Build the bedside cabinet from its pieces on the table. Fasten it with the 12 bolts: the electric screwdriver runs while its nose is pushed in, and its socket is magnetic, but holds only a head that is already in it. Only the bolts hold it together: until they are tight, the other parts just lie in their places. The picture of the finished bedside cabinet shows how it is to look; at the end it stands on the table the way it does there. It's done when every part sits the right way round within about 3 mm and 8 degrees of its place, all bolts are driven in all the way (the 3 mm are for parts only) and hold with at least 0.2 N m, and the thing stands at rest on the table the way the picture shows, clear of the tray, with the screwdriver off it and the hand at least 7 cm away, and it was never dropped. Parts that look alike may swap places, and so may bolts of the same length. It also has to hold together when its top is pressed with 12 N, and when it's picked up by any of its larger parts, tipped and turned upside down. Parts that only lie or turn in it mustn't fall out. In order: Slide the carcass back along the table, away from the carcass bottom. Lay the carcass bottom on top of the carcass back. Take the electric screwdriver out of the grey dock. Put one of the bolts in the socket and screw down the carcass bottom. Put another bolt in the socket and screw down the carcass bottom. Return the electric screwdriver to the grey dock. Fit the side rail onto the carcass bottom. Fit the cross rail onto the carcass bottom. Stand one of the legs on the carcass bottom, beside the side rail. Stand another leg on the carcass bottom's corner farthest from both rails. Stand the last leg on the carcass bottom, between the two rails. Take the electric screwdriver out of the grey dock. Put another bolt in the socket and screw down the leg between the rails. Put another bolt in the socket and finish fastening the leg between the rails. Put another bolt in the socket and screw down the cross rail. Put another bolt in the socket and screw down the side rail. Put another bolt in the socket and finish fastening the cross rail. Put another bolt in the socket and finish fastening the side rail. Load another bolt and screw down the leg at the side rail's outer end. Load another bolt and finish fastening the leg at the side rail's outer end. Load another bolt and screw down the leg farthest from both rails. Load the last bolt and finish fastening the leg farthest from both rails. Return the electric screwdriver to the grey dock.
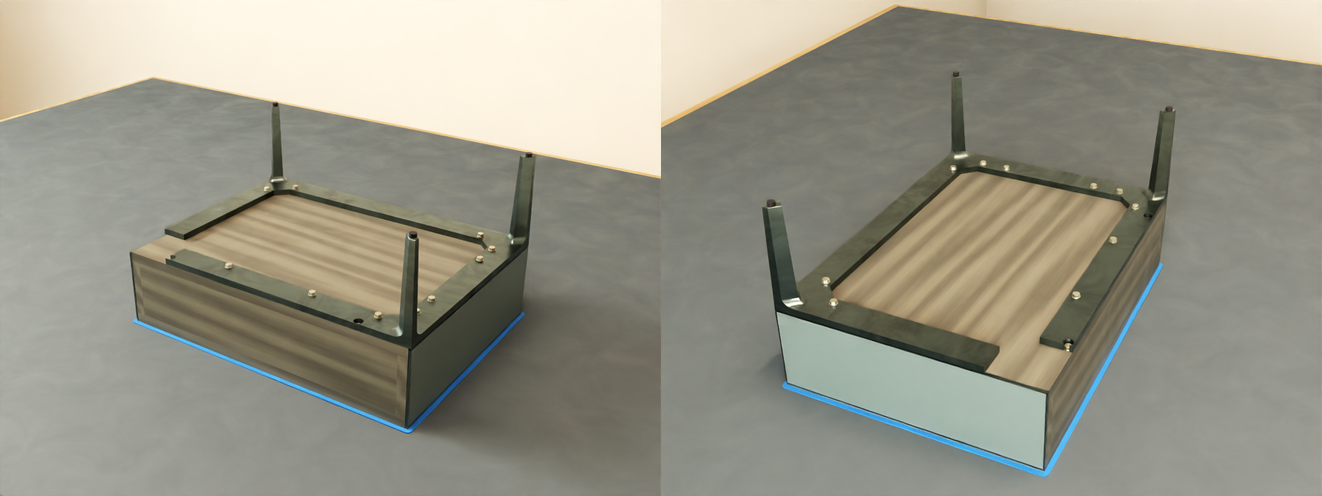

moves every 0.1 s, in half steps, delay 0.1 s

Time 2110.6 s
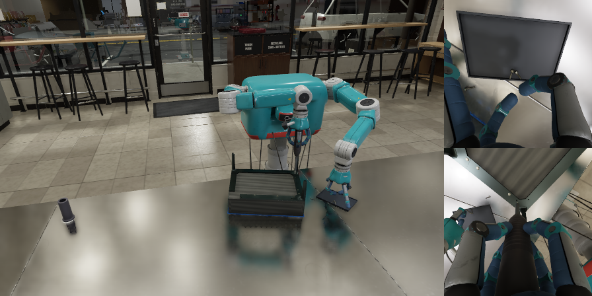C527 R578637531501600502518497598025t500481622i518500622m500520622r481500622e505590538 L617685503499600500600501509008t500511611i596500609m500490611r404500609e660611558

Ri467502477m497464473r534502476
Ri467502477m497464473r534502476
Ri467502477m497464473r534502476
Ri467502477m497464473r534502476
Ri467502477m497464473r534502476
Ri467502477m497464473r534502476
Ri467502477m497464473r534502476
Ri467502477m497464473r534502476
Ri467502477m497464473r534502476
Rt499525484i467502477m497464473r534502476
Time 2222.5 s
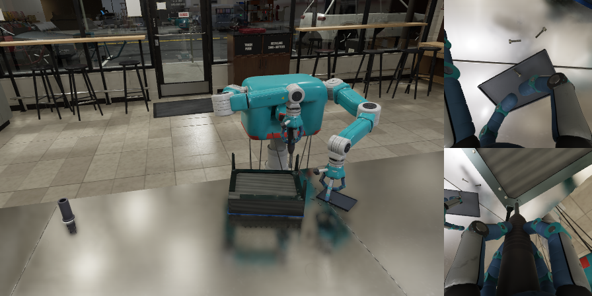C527 R572637537502600503488497599025t500481622i518500622m500519622r480500622e499593539 L611679507500600500409500541008t500511611i596500609m500490611r404500608e661615559

Rt499524485i466502474m497464472r535502475 L472450497498440499500
Rt499524485i466502474m497464472r535502475 L475450496498438499500
Rt499524485i466502474m497464472r535502475 L471462494500438500500
Rt499524485i466502474m497464472r535502475 L466478491500440500500
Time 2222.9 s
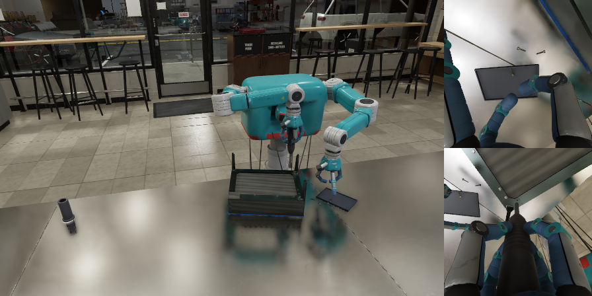C527 R572637537502600503488497599025t500481622i518500622m500519622r480500622e499593539 L605670506500600500400500496008t500511611i596500609m500490611r404500608e655610558

R499496502t499524485i466502474m496464472r535502475 L466508491500452500500
Rt499524485i466502474m496464472r535502475 L474540493500466500500
Rt499524485i467502474m496464472r535502475 L486560497500482500500
Rt499524486i467502474m496464472r535502475 L496566500
